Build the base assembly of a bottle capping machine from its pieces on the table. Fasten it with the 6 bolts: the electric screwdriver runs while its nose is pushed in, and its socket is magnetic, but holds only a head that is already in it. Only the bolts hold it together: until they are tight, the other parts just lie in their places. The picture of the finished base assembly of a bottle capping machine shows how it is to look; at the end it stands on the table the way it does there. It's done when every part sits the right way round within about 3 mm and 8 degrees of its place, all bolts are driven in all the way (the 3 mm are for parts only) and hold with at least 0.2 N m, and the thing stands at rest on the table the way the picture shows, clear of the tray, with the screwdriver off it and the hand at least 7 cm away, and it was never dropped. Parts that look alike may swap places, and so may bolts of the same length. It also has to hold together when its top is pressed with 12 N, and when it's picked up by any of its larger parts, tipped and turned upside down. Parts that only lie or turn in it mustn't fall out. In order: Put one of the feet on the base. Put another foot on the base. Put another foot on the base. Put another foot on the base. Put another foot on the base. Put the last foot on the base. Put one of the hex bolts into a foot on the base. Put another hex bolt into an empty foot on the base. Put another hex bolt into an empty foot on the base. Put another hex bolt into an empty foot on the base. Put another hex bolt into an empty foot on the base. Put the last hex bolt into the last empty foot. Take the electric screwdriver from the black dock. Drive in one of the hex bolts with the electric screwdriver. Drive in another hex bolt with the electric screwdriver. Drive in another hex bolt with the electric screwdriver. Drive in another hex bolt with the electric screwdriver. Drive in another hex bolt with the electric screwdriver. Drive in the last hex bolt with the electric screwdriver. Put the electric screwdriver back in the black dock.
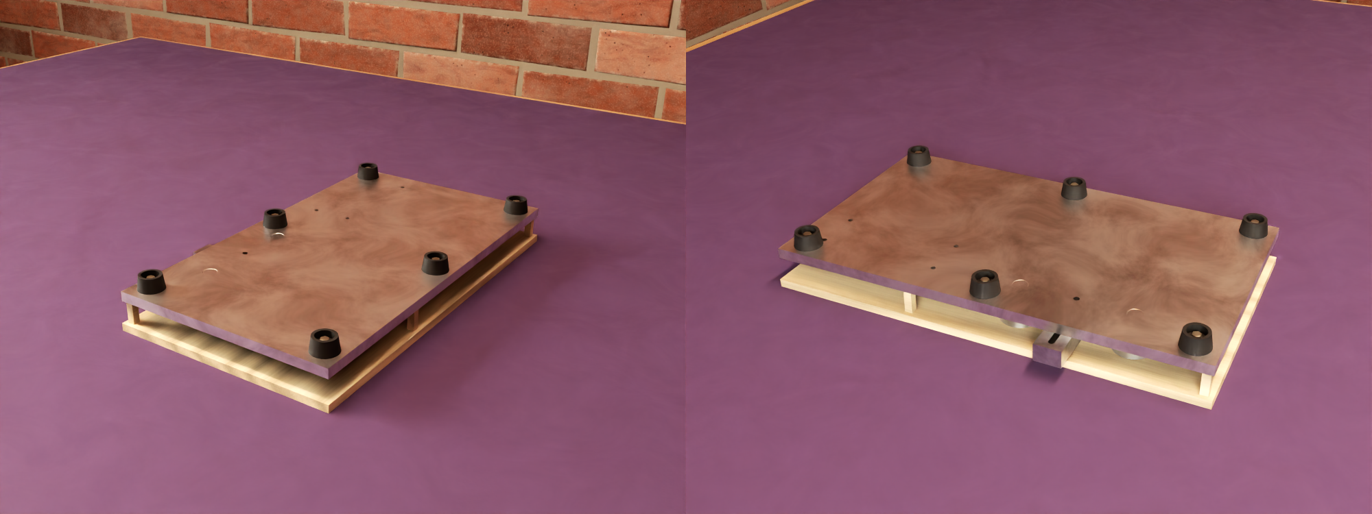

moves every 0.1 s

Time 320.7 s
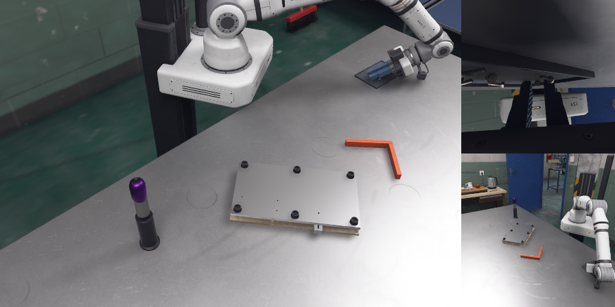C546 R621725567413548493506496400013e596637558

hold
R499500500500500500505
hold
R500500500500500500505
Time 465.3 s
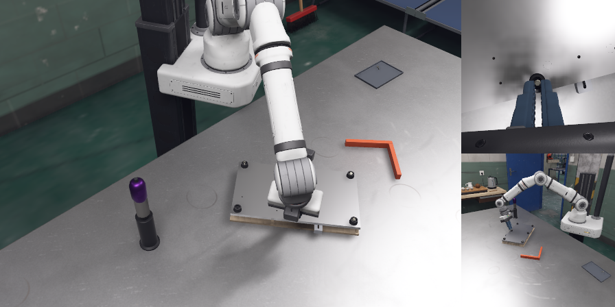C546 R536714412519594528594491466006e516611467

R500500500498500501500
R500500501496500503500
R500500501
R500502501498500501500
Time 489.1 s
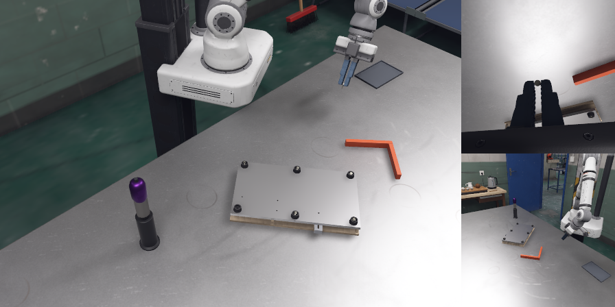C546 R581701519479586454586494449006e545572546

R467497458508513494500
R467497458508513494500
R466498457507513493500
R466499456507513493500
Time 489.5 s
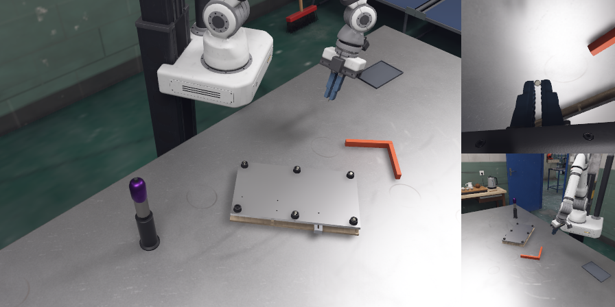C546 R570700505479592467577494436006e534568536

R467498457507513493500
R469497458507513493500
R470499458506513492500
R469501459505513492500
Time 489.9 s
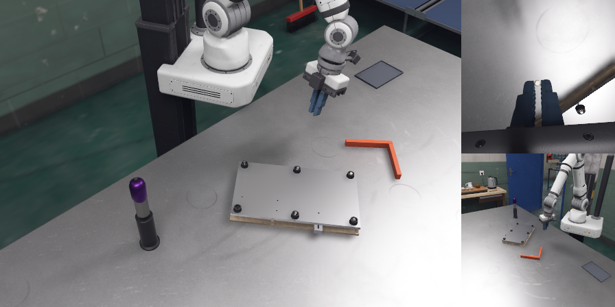C546 R556699485486597481561494421006e525567527

R468502459505513492500
R467503459505513491500
R467502458505513491500
R466502458505513491500
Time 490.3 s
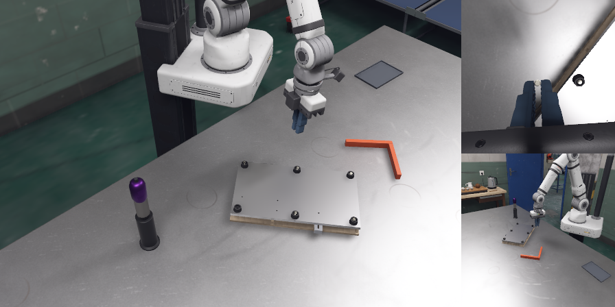C546 R544699469496599491545494411006e518569517

R466501457504513491500
R465502457503513491500
R466502457503513490500
R467503457502513490500
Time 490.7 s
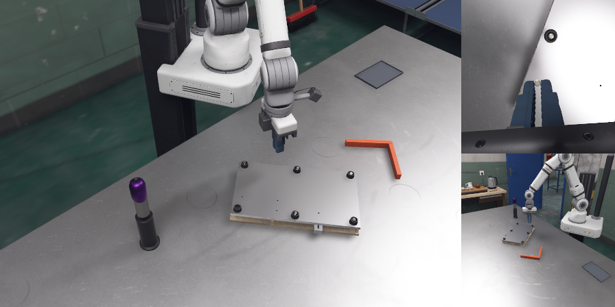C546 R531700452508600496527494404006e510572506

R467505457502513490500
R467507457502513490500
R468509458501512490500
R469510460501512490500
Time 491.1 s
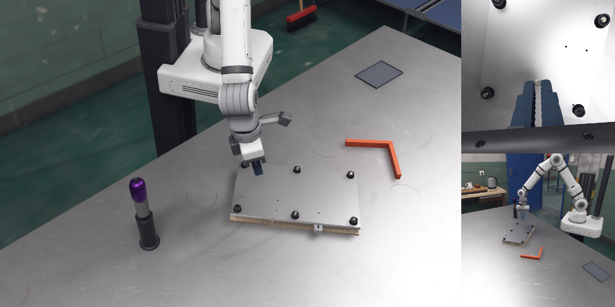C546 R519701436520598497511495401006e500579493

R472511465500511491500
R475513469500510492500
R483513478499508495500
R489511485499505497500
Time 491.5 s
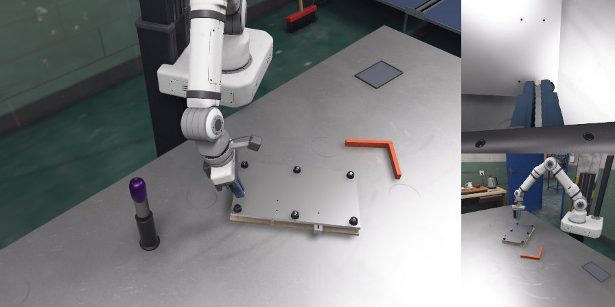C546 R508707421531595494495495400006e492588484

R495507493
R497505496500501499500
hold
hold
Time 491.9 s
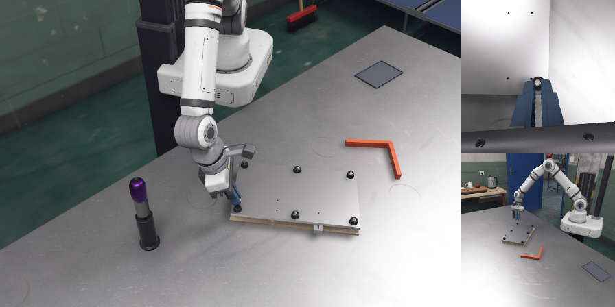C546 R507709419533594493493495400006e491590482

hold
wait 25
R500501500
R499504500
R498507501
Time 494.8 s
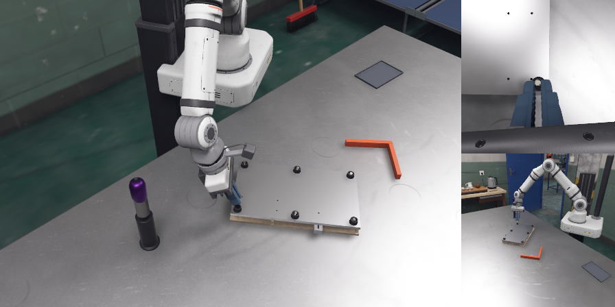C546 R507709419533594492493494400006e491590481

R497509501
R497509501
R498508500
R499506500
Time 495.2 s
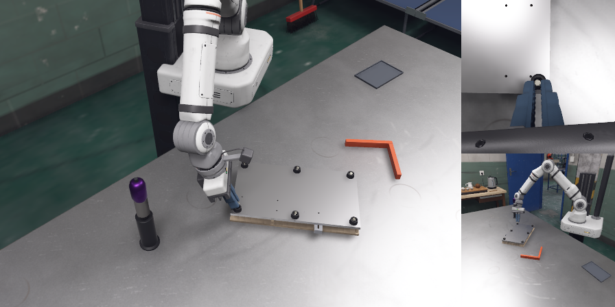C546 R506713420533594492493495400006e490592480

hold
R500501500
hold
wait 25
R500501500
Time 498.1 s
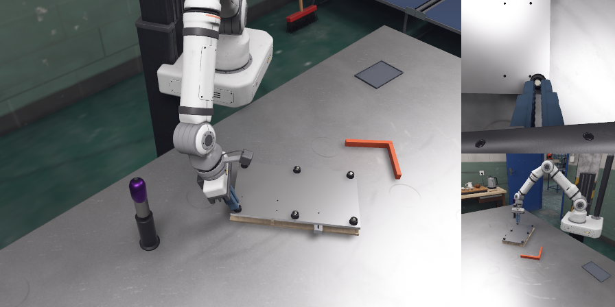C546 R506714419533594492493494400006e490592479

R500502500
R500502500
hold
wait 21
R500501500502500500500
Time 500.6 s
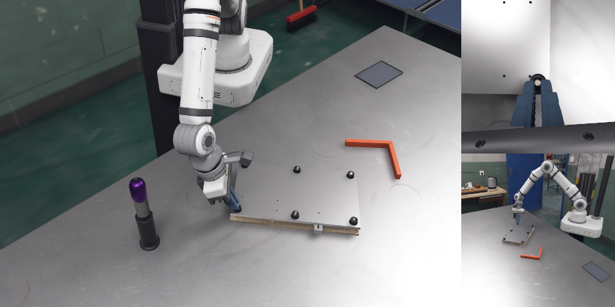C546 R506714419533594492493494400006e490593479

R500501500503500500500
hold
R500500500500500500507
hold
